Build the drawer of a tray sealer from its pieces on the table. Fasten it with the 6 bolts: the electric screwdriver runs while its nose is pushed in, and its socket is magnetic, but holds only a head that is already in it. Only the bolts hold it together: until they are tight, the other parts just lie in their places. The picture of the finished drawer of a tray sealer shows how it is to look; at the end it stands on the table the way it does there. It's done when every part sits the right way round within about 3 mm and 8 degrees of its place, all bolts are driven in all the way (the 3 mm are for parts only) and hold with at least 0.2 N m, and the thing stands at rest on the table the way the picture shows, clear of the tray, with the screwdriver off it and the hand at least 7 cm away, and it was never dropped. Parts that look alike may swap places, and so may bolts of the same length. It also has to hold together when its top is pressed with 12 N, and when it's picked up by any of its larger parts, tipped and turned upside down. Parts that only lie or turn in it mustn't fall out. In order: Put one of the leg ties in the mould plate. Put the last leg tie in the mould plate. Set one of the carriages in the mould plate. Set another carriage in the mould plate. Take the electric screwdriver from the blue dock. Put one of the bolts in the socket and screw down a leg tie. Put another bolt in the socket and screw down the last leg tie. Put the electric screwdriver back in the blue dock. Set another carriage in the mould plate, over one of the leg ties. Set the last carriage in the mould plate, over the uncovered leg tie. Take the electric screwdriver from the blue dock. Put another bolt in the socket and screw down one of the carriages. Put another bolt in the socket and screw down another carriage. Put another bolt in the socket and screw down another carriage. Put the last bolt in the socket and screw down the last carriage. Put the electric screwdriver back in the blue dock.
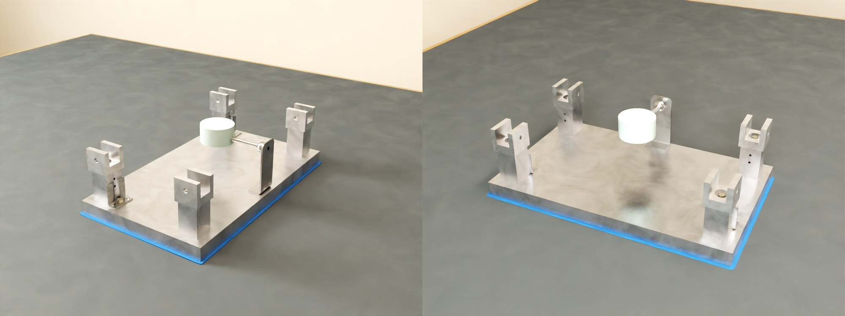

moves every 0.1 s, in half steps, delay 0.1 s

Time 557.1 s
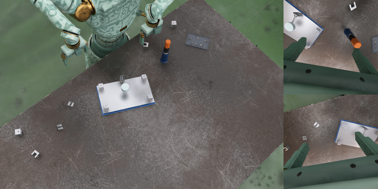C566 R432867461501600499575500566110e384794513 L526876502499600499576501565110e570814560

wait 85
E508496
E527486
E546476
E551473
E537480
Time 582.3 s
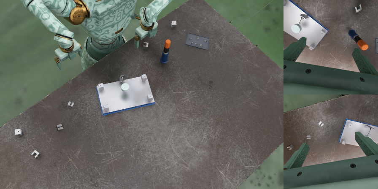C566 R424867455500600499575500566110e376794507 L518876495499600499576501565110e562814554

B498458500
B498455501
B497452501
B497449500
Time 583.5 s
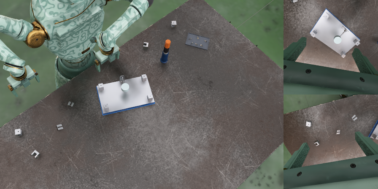C566 R373867415501600499575500566110e324794466 L467876456499600500576501565110e509814513

B498460500
B498464500
B498470500
B499475500
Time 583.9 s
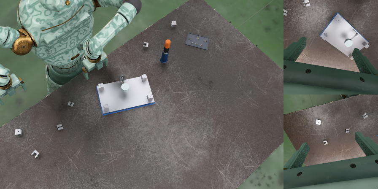C566 R361867406501600499575500566110e314794458 L455876447499600500576501565110e499814506

B499480501
B499486501
B500492500
hold
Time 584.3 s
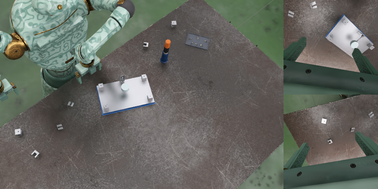C566 R355867400501600500575500566110e307794452 L449876442499600500576501566110e492814500

hold
hold
hold
hold
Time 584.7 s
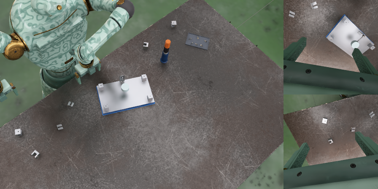C566 R354867400501600499575500566110e307794452 L448876441499600499576501566110e492814500

hold
hold
hold
hold
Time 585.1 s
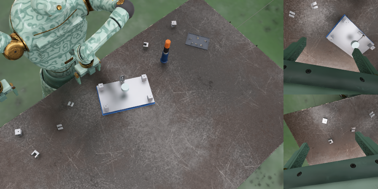C566 R354867400501600499575500566110e307794452 L448876441499600499576501565110e492814500

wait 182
R497502500501496498497e491510492 L500500503500494503495
R494510500504488498500e476526479 L503500505499486504500
R491522498507474498491e459550459 L506502508499472510482
R486536495511460499500e452572442 L511506512500454518500
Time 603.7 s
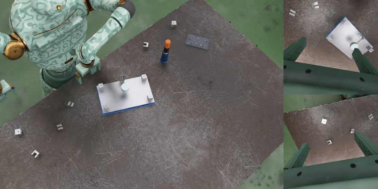C566 R354868400501600502570498571098e304797450 L449876442497600499570503571110e493815500

R484552494515448498488 L517508517502438525465
R486566495518436495500 L518508521505426528500
R490574499518428495489 L520506523509420532482
R496580505519426493500 L520506523512418535500
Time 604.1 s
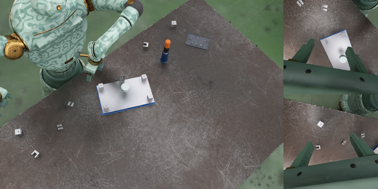C566 R351883398501599516528484595075e294817434 L453878446477597495520510597059e506823510

R505580510518426492489 L521506521517420536491
R514578512516426490500 L521506521522422535500
R518574513515426489489e505586446 L520506520525428535500
R521574513513428488500 L517506517525436532500
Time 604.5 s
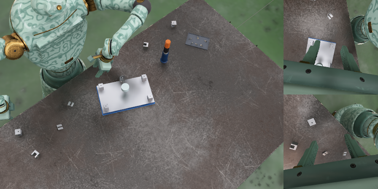C566 R354900401496596528473472592053e294834422 L457879450457590489463493593050e515833521

R527572515512428486490 L514504512520450526500
R532570518512426486500 L509504508514468517500
R538570520510426485490 L506502505506482511503e507506517
R544570523510426485500
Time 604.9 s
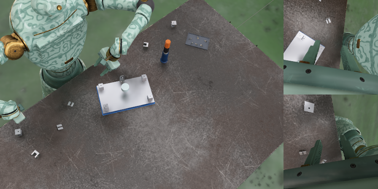C566 R361916405489594533427470561033e299854412 L459880452448584486441477578053e518837526

R551566526509426484491 L502498501502498501495
R556564527506428484500
R560562529506428484494e561596484 L499500502
R566558528504426483500
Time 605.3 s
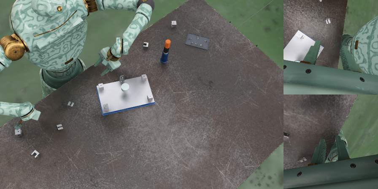C566 R371928410482593531405476518018e307872407 L460880452447584486441476577048e518837527

R569550531504426483500
R573546535504426483500
R579540537503426481500
R584536541500426482500e582558500
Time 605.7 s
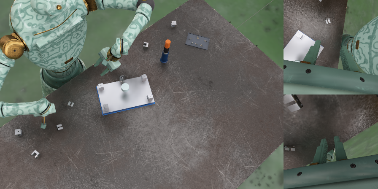C566 R389940418478595523411490456018e327894406 L460880452447584486441476577048e518836527

R587530544497428482503e584542499
R587524547497428482500e585536503
R581520547497432482496e578532507
R568516544496442483500e567524508
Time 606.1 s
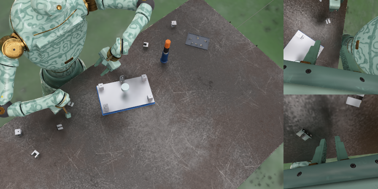C566 R407945428482598510445498416017e346902406 L460880452447584486441476577048e518836527

R552512535496456486500
R534508525498470490500
R517506514498482496500
R506502505
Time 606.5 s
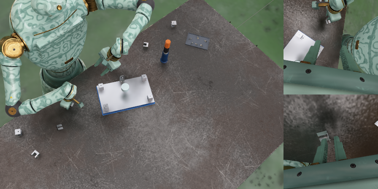C566 R415947434486599504467500406017e353905408 L460880452447584486441476577048e518836527

hold
hold
hold
hold
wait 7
